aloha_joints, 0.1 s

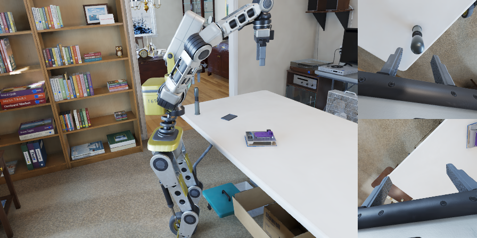R joints 149 23 -128 55 -42 115 -156, 442 -232 1367, 0 0 -100, 0 100 0, 110. L joints 69 119 -81 60 -76 87 -92, 61 747 1037, 0 -1 -100, -54 -84 1, 58. Torso joints 454. Base. Camera 316 -1383 1580, -18 91 -37, 98 16 -8
[1.209, 2.083, -1.420, 1.040, -1.330, 1.526, -1.609, 0.53, 2.608, 0.402, -2.236, 0.960, -0.726, 1.999, -2.722, 1.00, 0.454, 0.000, 0.000, 0.000]

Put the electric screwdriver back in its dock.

done
